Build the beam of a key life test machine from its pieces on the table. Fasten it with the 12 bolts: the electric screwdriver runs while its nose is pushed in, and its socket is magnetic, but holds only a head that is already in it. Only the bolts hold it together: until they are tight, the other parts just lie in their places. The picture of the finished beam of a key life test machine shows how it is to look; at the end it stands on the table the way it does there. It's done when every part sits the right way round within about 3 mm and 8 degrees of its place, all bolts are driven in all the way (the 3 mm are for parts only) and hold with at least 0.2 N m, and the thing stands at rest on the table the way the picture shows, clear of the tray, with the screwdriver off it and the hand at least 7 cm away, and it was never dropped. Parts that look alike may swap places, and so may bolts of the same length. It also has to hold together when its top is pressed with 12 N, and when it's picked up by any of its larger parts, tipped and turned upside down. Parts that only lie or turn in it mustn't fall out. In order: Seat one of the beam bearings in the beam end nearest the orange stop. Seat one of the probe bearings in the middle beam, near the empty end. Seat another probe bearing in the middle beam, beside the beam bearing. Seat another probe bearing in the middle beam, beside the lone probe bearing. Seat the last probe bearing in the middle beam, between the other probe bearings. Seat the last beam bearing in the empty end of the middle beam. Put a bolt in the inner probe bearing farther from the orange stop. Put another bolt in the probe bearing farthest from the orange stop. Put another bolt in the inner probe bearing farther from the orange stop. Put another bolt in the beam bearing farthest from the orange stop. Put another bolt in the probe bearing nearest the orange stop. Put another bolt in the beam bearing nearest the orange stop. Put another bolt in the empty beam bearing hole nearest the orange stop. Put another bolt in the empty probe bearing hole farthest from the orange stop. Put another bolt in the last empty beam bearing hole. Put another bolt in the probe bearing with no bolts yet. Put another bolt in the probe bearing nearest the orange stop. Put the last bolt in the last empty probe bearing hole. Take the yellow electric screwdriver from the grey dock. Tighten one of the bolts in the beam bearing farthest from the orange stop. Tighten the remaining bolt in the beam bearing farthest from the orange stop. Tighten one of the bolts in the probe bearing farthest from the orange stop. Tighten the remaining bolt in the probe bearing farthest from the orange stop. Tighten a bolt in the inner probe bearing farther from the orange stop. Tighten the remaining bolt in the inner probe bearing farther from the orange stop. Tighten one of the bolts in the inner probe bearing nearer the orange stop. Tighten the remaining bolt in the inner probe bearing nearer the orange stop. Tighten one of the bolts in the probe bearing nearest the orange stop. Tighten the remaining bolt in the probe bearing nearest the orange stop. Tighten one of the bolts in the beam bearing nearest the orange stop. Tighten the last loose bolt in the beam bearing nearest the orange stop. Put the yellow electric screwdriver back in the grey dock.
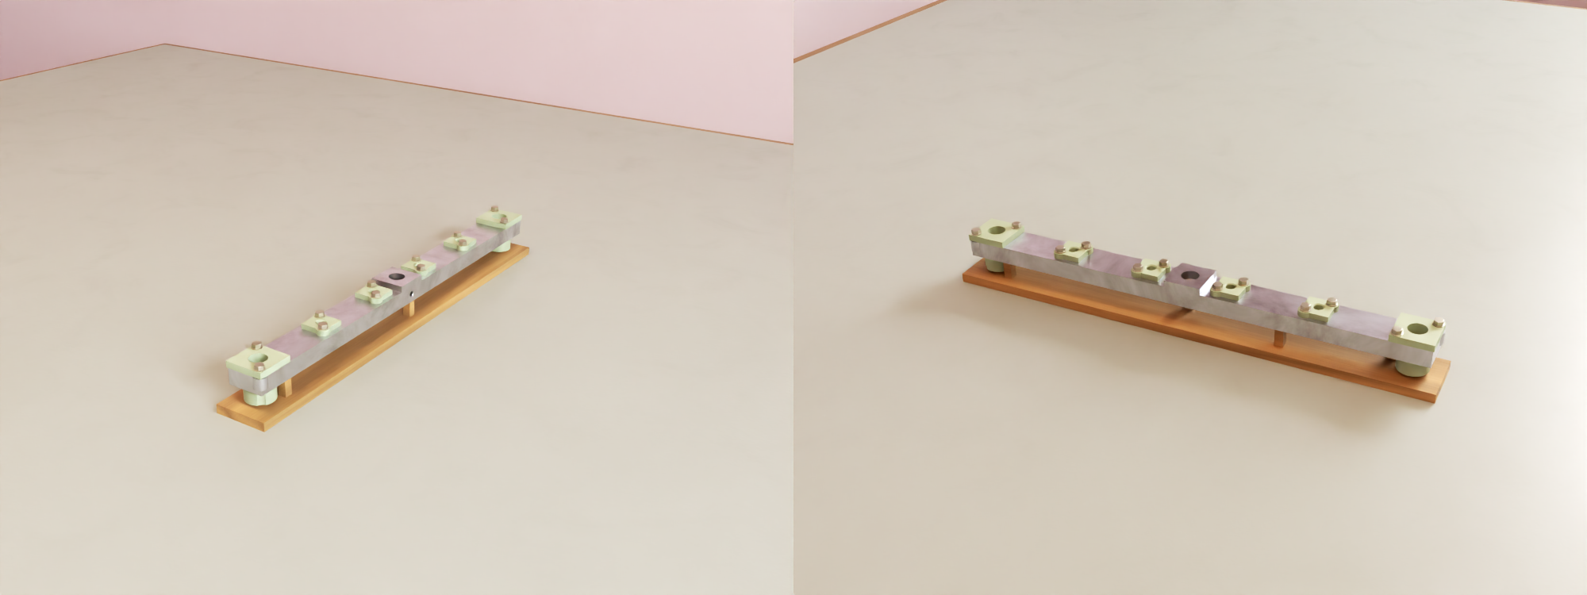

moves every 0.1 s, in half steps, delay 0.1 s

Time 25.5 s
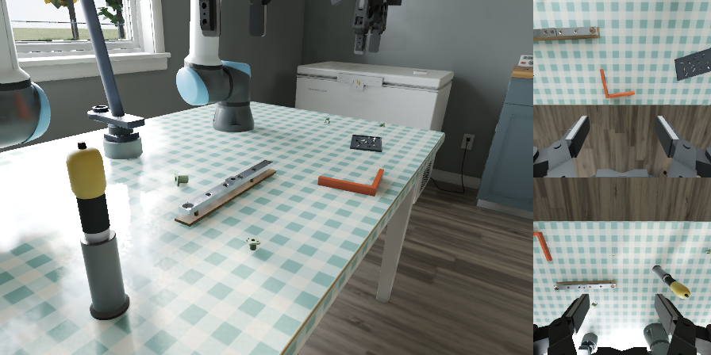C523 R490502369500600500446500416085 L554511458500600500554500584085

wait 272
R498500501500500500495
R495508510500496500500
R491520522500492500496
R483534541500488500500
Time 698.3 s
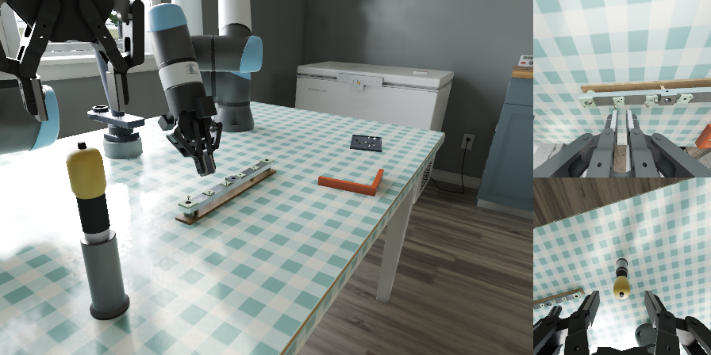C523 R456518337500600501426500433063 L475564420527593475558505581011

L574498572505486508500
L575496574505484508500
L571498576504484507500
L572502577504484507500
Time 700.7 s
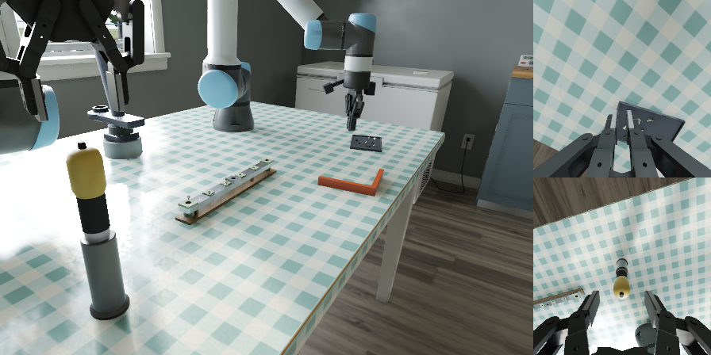C523 R456518337500600501426500433063 L567567519500600498495502600011

L534526535502492503500
L518534517
L506538506
L501532502502500499500
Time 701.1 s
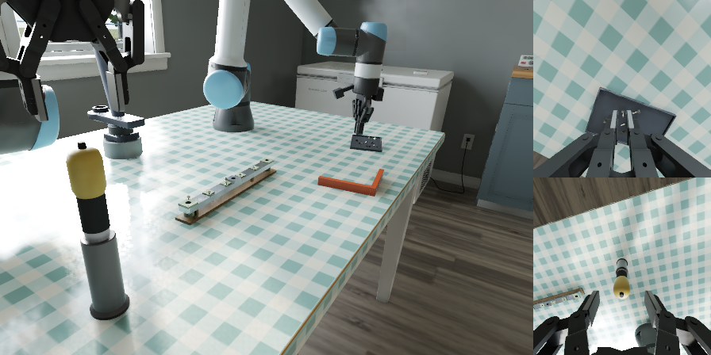C523 R456518337500600501426500433063 L574573526498600499490501599011

L502520499
L502508499
hold
hold
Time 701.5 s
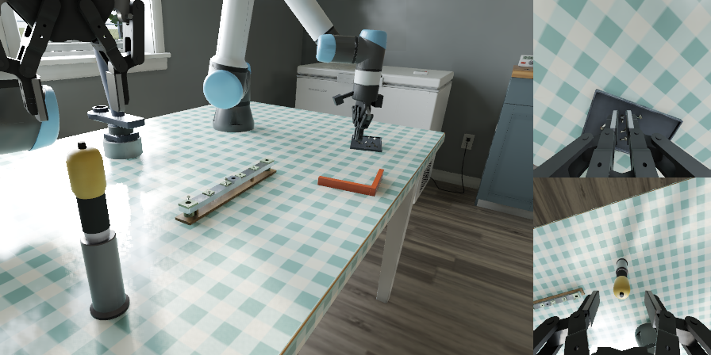C523 R456518337500600501426500433063 L574576526498600500490500599011

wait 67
L500502500
L500506500
L500510500
L500512500
L500510500
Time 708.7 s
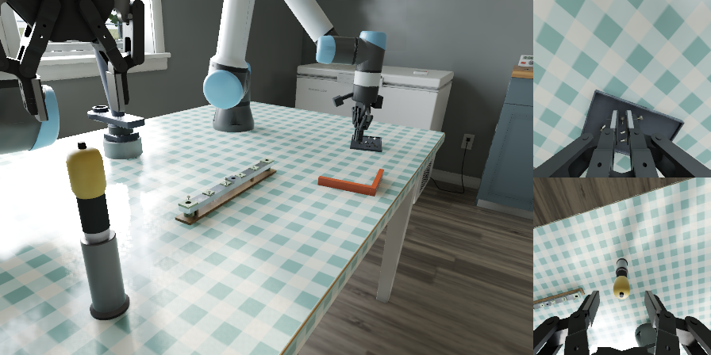C523 R456518337500600501426500433063 L574578526498600500490500599011

L500508500
L500506500
L500506500
L500506500
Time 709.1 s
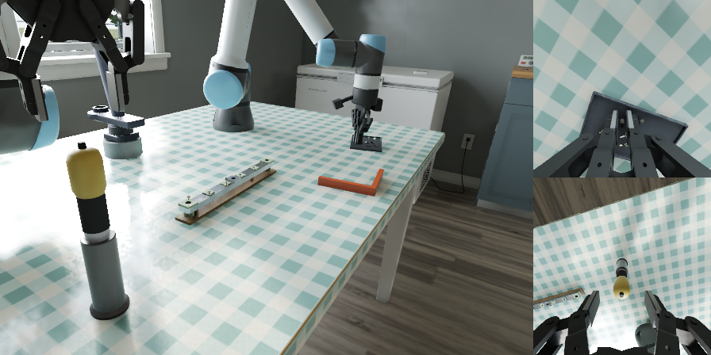C523 R456518337500600501426500433063 L574580526498600500490500599011

L500506500
L500500500
hold
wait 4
L500500500500500500495
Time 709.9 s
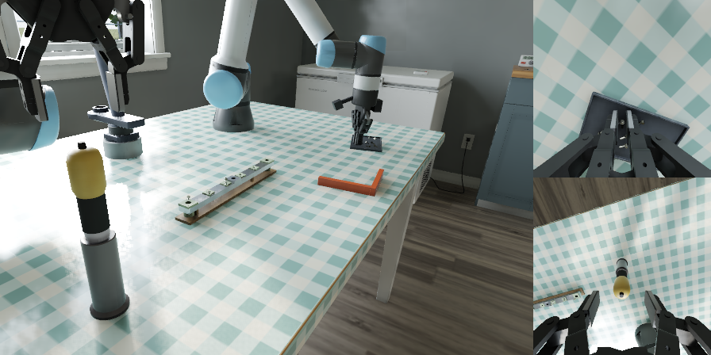C523 R456518337500600501426500433063 L574580526498600500490500599011

L500500500500500500495
L500500500500500500491
hold
hold
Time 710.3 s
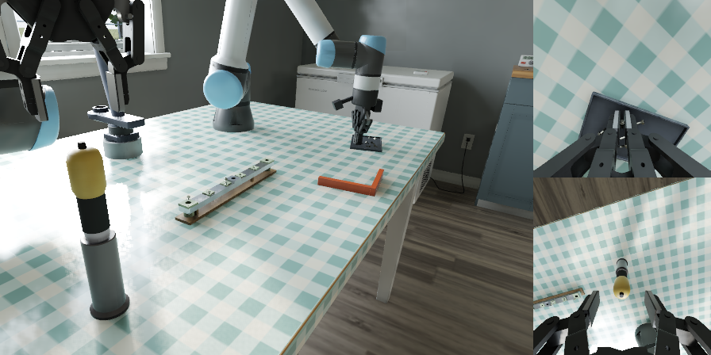C523 R456518337500600501426500433063 L574580526498600500490500599006

L500498500
L502492499
L502486499
L500482500
L500486500
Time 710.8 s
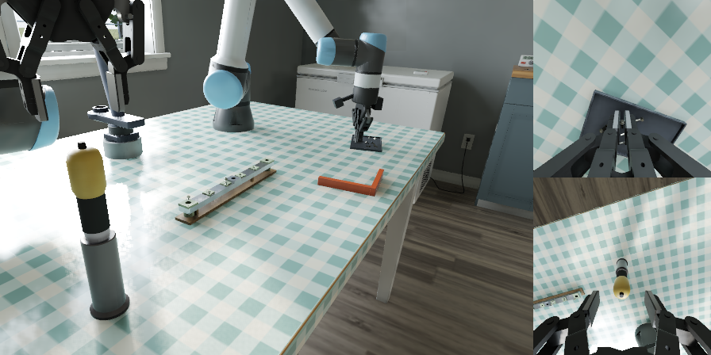C523 R456518337500600501426500433063 L574578526498600500490500599006

hold
hold
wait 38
L498494501
L496486498
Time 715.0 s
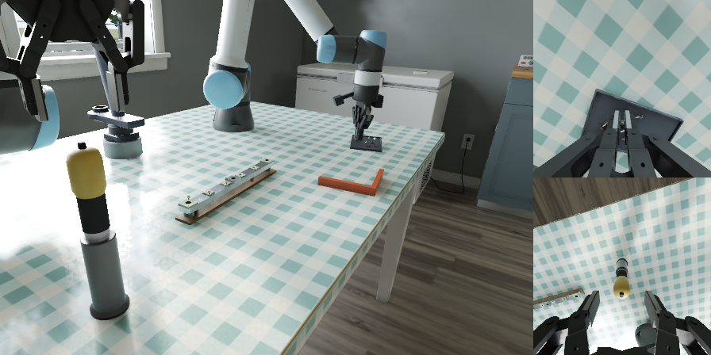C523 R456518337500600501426500433063 L574577526498600500490500599006

L493474493
L490462488500500504500
L478460476500502512500
L458468460500504519500
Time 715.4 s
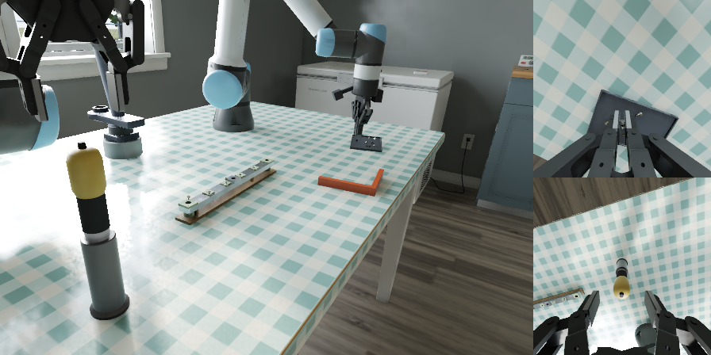C523 R456518337500600501426500433063 L572570524496600500490500600006

L443480446501506528500
L431492435502506537500
L425498429501506539500
L422498429501508539500
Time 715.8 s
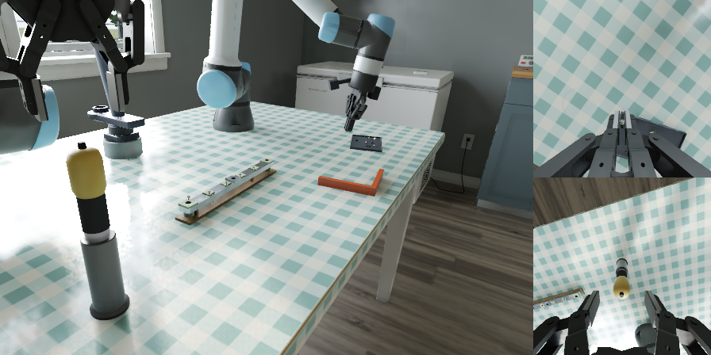C523 R456518337500600501426500433063 L561566513478598501494497600006

L421498427501508542500
L422498424501506542500
L423496426499506543500
L424492427501506542500
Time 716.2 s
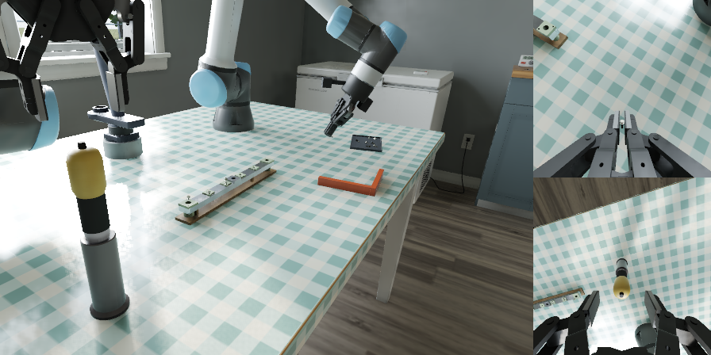C523 R456518337500600500426500433063 L544566497451587505501495600006

L428492430501506542500
L426490431501506542500
L426490431501506542500
L427492425501506542500
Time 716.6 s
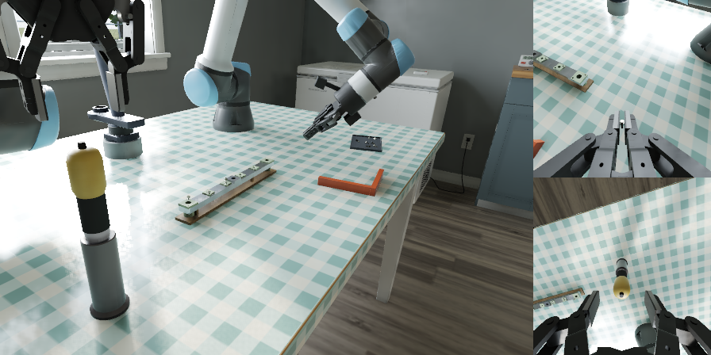C523 R456518337500600500426500433063 L527564481428569509508495600006

L428492423501506542500
L427492425501506542500
L429492429501504542500
L430494430502504541500
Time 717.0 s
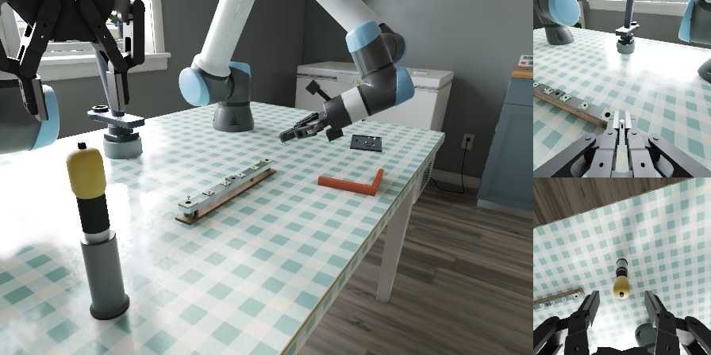C523 R456518337500600500426500433063 L511561465412545514515498599006

L440498438502504537500
L454510453501502528500
L472522470500500519500
L486530485499500510500
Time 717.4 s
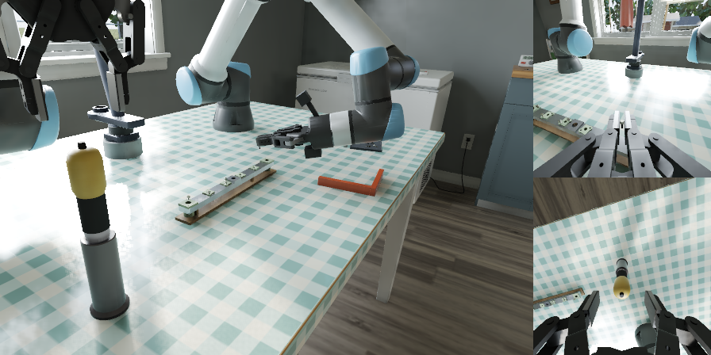C523 R456518337500600500426500433063 L498561452404521518519501598006

L497532495
L498528501
L498520501
L500510500
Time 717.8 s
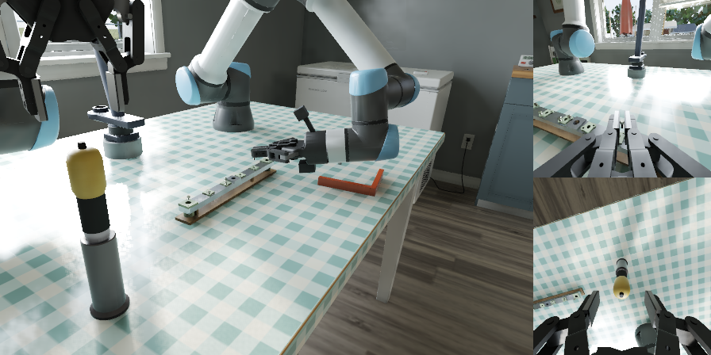C523 R456518337500600501426500433063 L496567450403517518519502598006

L500504500
hold
hold
hold
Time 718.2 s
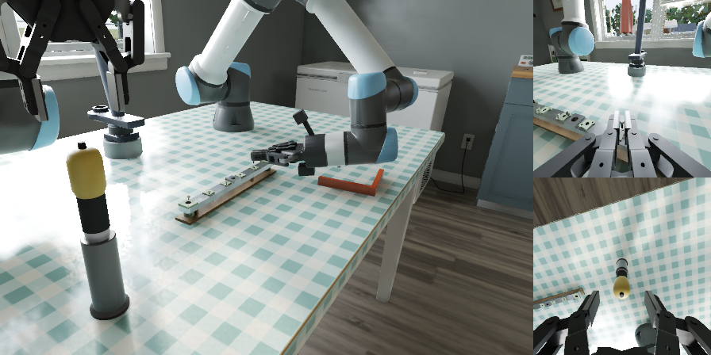C523 R456518337500600501426500433063 L496569450403517518519502598006

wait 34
L500504500
L498508501
L498508501
L498506501
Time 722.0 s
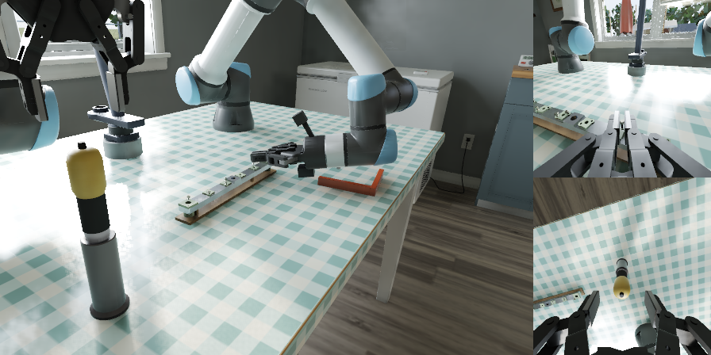C523 R456518337500600501426500433063 L496570450403517518519502598006

L498504501
L500504500
L500504500
L500504500
